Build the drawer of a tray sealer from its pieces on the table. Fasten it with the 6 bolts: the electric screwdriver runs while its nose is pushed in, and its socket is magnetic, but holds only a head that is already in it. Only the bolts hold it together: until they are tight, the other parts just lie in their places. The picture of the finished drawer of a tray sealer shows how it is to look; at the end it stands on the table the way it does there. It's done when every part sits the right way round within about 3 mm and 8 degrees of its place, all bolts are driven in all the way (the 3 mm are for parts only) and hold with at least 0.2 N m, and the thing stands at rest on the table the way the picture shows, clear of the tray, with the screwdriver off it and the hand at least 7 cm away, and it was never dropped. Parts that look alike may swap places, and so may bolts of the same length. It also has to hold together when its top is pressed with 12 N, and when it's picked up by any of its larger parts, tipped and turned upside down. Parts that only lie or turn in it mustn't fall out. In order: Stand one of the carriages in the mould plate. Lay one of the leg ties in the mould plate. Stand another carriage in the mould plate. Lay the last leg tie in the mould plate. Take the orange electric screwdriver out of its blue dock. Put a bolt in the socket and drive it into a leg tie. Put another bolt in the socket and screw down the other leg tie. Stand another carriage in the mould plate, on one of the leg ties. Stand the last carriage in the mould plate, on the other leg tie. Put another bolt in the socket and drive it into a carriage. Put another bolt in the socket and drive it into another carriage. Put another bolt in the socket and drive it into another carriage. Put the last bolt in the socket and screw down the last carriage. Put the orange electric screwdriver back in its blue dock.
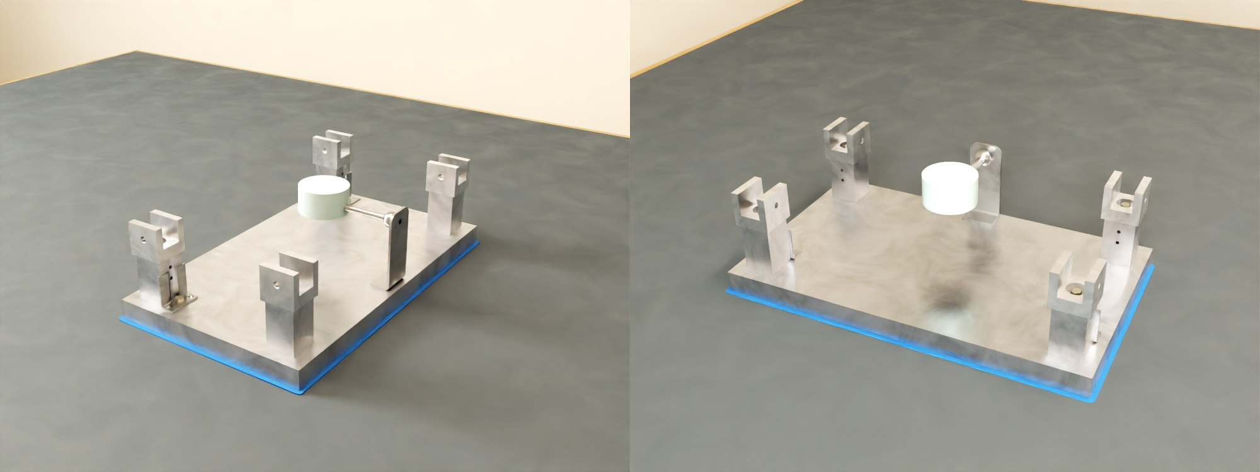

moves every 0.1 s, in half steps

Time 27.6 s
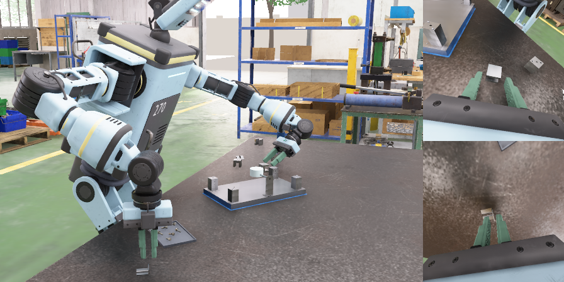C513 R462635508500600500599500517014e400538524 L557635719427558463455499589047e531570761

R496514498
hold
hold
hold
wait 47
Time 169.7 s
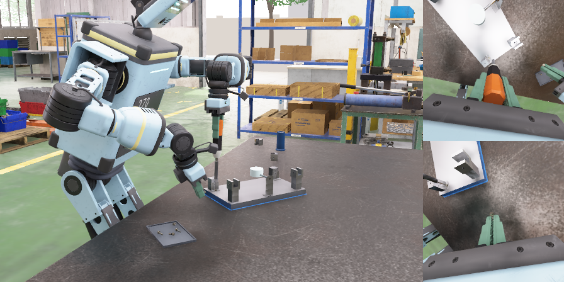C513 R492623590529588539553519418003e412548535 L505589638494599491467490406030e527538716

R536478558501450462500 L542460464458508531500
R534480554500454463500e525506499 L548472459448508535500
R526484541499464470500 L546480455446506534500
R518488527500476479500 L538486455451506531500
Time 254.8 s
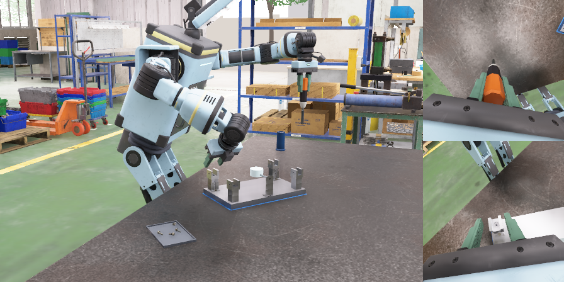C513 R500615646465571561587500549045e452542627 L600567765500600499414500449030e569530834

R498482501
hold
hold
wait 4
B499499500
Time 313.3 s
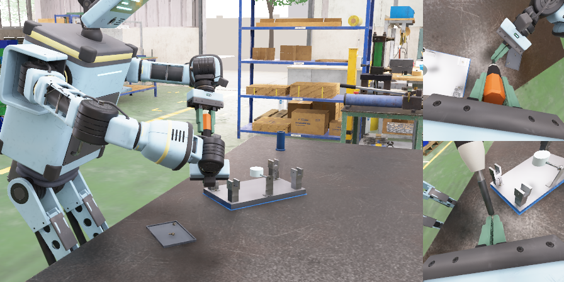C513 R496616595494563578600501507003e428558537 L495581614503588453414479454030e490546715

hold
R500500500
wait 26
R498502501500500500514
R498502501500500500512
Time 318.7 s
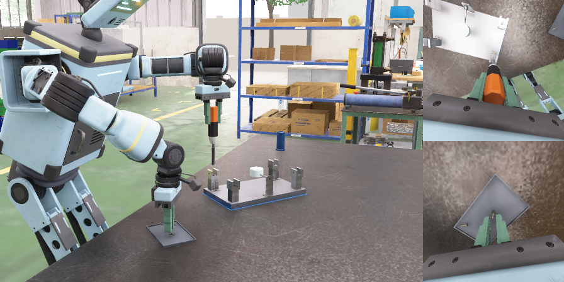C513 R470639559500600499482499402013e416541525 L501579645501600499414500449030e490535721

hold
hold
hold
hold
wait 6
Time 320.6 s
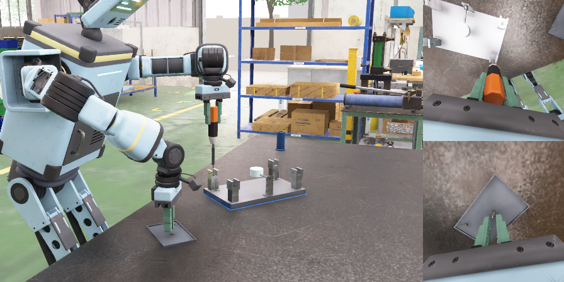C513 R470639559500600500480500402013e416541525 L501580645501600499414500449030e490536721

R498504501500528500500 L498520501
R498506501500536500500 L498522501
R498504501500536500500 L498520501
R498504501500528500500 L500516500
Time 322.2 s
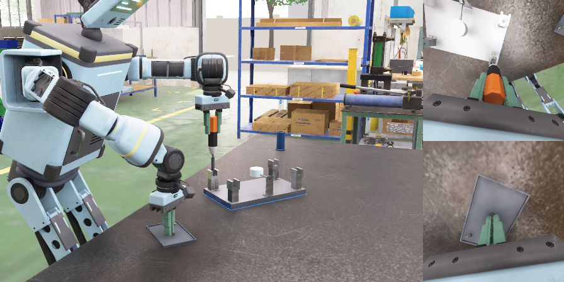C513 R470642560500600500450500414003e416544525 L501588645501600499414500449030e490540722

hold
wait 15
L500502500
L500508500
L498512501
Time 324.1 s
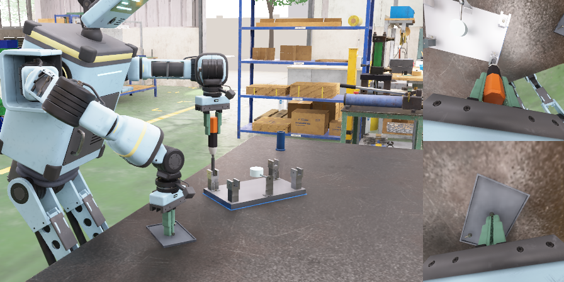C513 R470642559500600500449500414003e416544525 L501589645501600499414500449030e490540722

L498512501
L500514500
L500512500501500502500
hold
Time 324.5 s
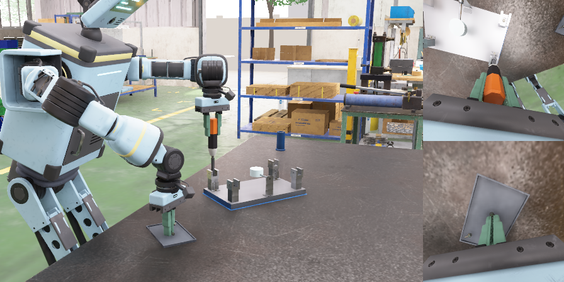C513 R470642559500600500449500414003e416544525 L500590645501600499414500449030e490541722

hold
L500512500
hold
hold
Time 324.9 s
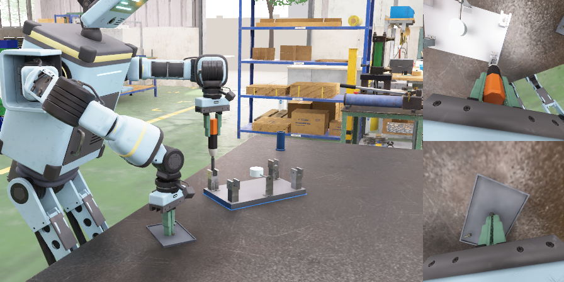C513 R470642559500600500449500414003e416544525 L501590645501600499414500449030e490541722

hold
L498512501
hold
hold
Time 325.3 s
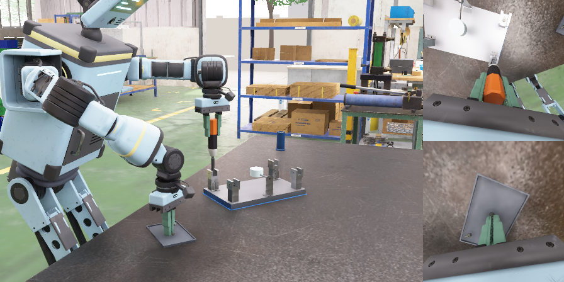C513 R470642559500600500449500414003e416544525 L500590645501600499414501449030e490541722

L500512500
hold
L500512500
hold
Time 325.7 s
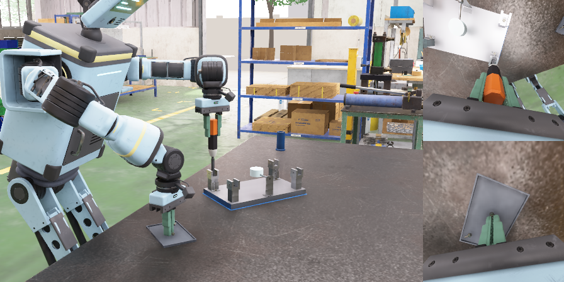C513 R470642559500600500449500414003e416544525 L500591645501600499414500449030e490541722

L500512500
hold
L498512501
L498512501
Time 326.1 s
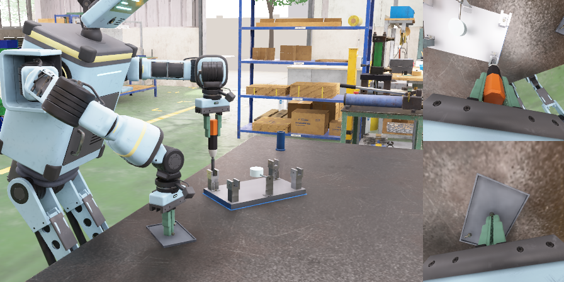C513 R469642559500600500449500414003e416544525 L500591645501600500414500449030e490541722

L500514500
hold
L500512500
hold
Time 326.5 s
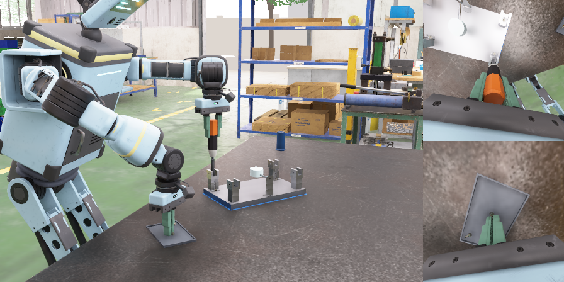C513 R469642559500600500449500414003e416544525 L501591645501600500414500449030e490541722

L498512501
hold
L500512500
L500512500
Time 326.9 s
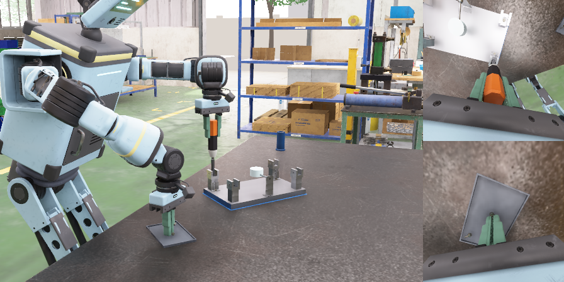C513 R469642559500600500449500414003e416544525 L500591645501600499414500449030e490542722

L500514500
hold
hold
hold
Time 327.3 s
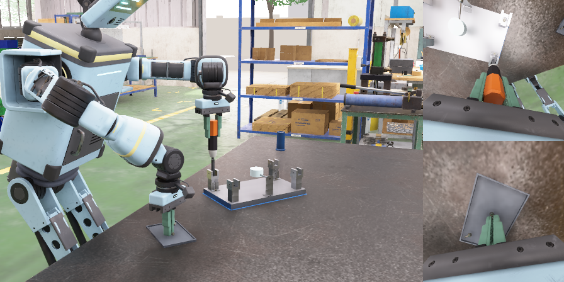C513 R469642559500600500449500414003e416544525 L501591645501600499414500449030e490542722

hold
hold
hold
Le495554496
hold
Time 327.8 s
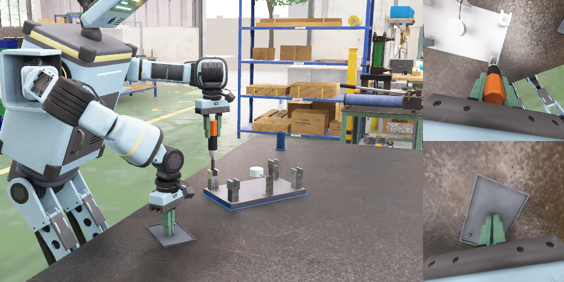C513 R469642559500600500449500414003e416544525 L500591645501600500414501449030e490546721

hold
hold
hold
hold
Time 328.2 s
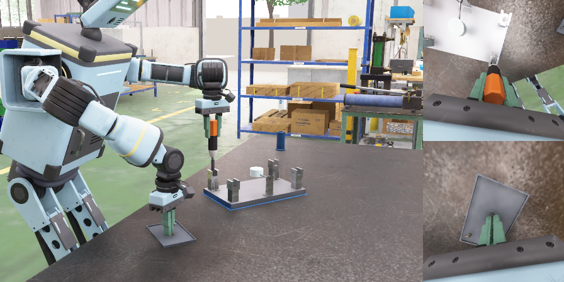C513 R470642560500600500449500414003e416544526 L500591645501600500414500449030e490548721

hold
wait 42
R501486502502498499500
R502466508502494496500
R508456530508478493500
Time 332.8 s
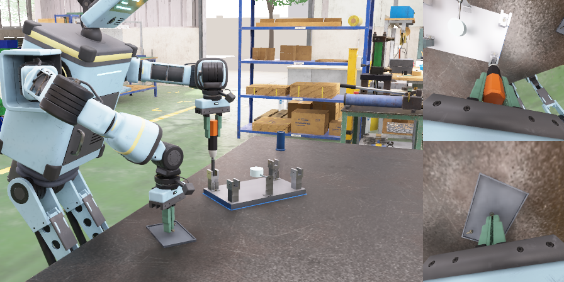C513 R470639560501600501451501413003e415542525 L501591645501600500414500449030e490548721

R515460558512460489500
R524468577515448482500
R528476583517442478500e513496506 L498512501
R526478584516442477500 L500500500
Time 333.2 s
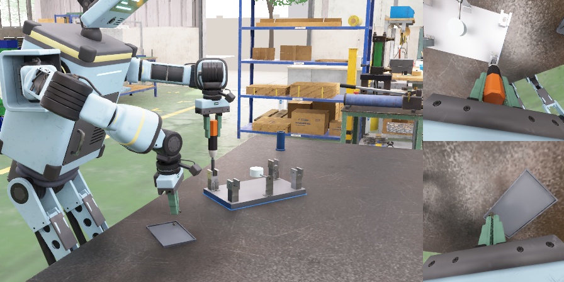C513 R474631576511598514487515402003e416540525 L500591645501600500414500449030e490548721

R523476584514442473500 L500484500
R523474584512442470500 L499460498
R524476585511444468500 L500438496497500502500e502460499
R524476585509444464500 L502424496484500512500e501450518
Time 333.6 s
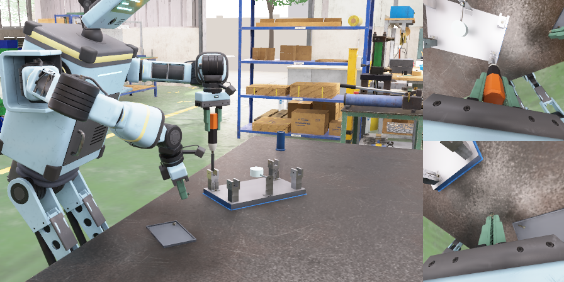C513 R479626594522593530534521409003e419541527 L500583645500600498414499449030e490543721

R526476584507446461500 L506418499467500526500
R526478584506450462500e525506520 L514446501453500534500
R527478582505452460500 L524490505448500537500
R521484564502462467500 L521532500451500535500
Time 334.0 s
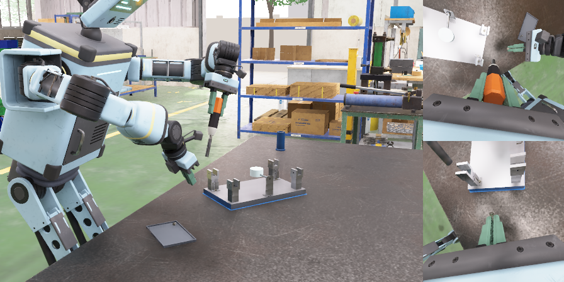C513 R485620613534583545572508431003e425543532 L503573645477592467418464455030e489545731

R513490546502474476500 L508558491456500532500
R505492525502486487500 L496556486471500522500
R502496508501494495500 L491542484485498511500
L490522487
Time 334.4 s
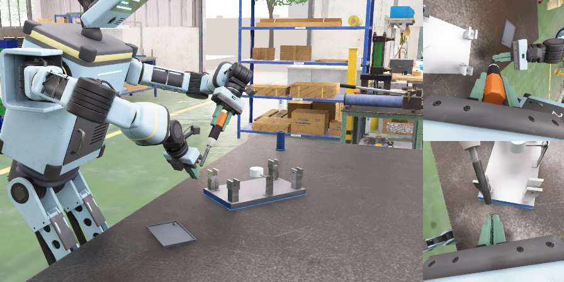C513 R487619620537578550581500441003e427544534 L504584642463577448427441466030e486558736

R499502498
hold
hold
hold
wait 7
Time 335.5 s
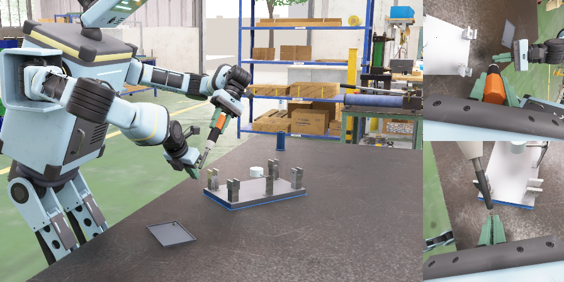C513 R487619619537578551581500441003e427544533 L503585642463577447427441466030e486559736

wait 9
R501498502
R505492504498500501500
R506490506
R502492503
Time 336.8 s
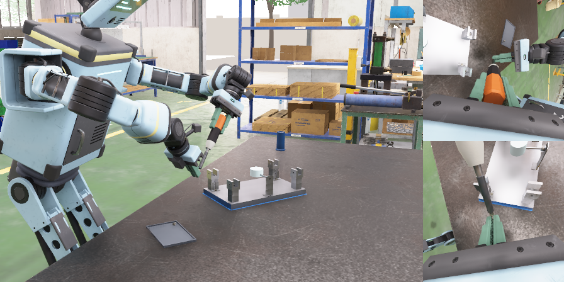C513 R488617620536579550581500441003e428543534 L503585642463577447427441466030e486559736

R501496502
R500496500
R500498500e504494502
R501498502
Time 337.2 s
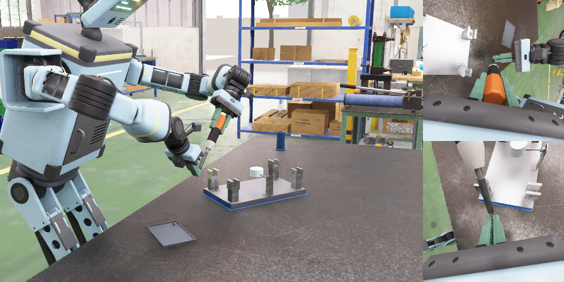C513 R488617620536579550581500441003e428542534 L503585641463577447427441466030e486559736

R502498503 L500498500
R502496503
R501496502
R503494501
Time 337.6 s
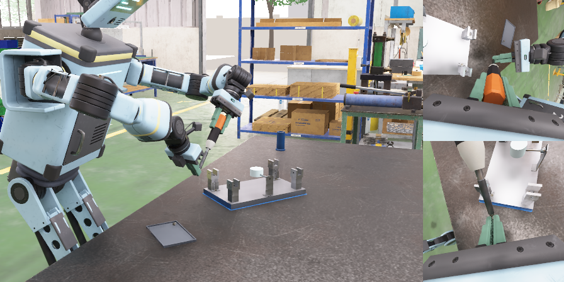C513 R488616621536579550581500441003e429542535 L503585642463577447427441466030e486559736

hold
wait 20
R501496502
R502494503
R504490507
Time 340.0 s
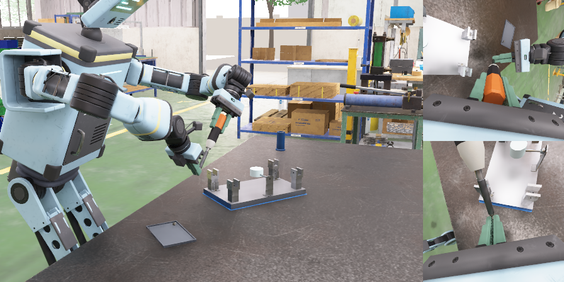C513 R488616621536579549581500441003e429542535 L503585642463576447427441466030e486559736

R505488509
R505488509
R505490509
R503492505 L495506496
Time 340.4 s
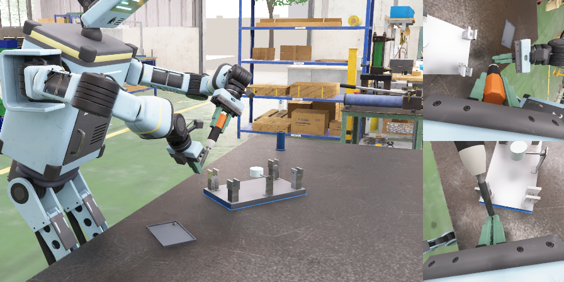C513 R489615622536579549581500441002e430541536 L504584642463577447427441466030e486559736

L496504498
R502494503
R501498502
R499502498
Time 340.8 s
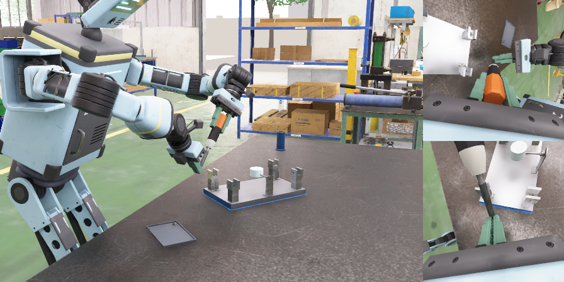C513 R489615622536579549581500441003e430541536 L504584642463577447427441466030e486559736

R499504498
R499502498
hold
hold
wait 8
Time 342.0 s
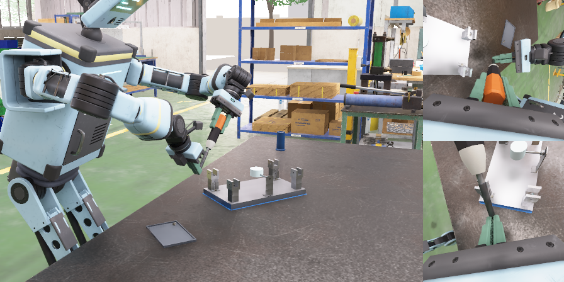C513 R489615621536579550581500441003e429542535 L503585642463577447427441466030e486559736

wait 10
L499500498
hold
hold
hold
hold
R500498500502500499514
R501500502502500499512
hold
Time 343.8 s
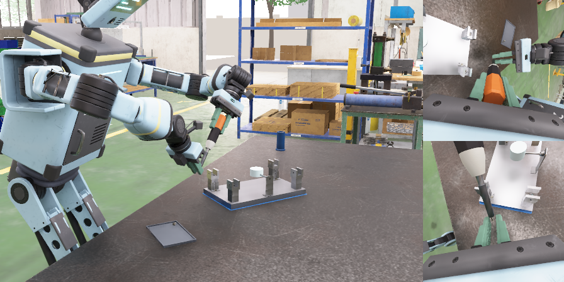C513 R489615621537578550581500441015e429542535 L503585641463577448427441466030e486559736

hold
hold
R493492492
R488480484
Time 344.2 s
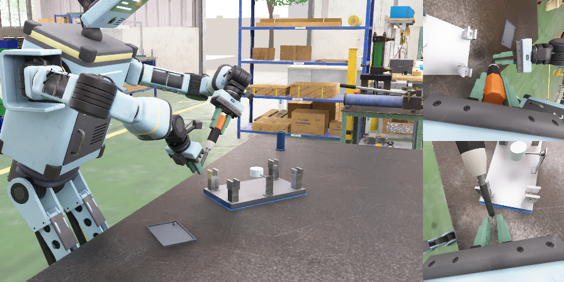C513 R488614620537578550581500441015e428542534 L503585641463577447427441466030e486559736

R486472480 L505490509
R486472483e482474485 L516476519
R489478488 L538472533509494499500
L564476546523486496500
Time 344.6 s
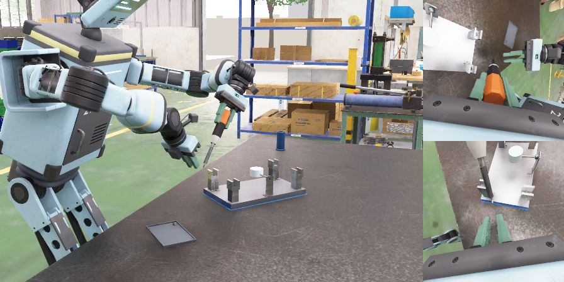C513 R485609617537578550581500441015e424537531 L509581647465580451428444460030e486556736

L582484554534478494500
L590488556537474492500
L593492557536472491500
L594492559535470489500
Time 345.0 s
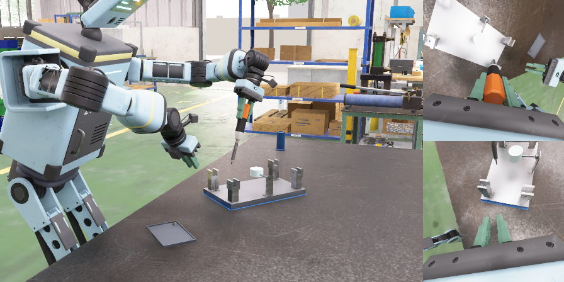C513 R485609617537578550581500441015e424537531 L529579660478592469436462434030e489546732

L594492559536470486500
L595490560535470484500
L594490559532470484500
L592488555531470482500
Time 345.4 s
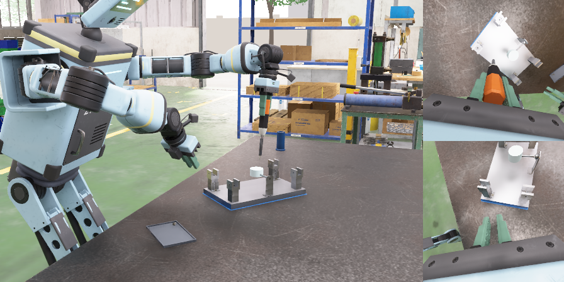C513 R485609617537578550581500441015e424537531 L550577673493599490451488414030e490536723

L571498542523476484500
L540516525515486489500
L517522513508494493500
L507510505
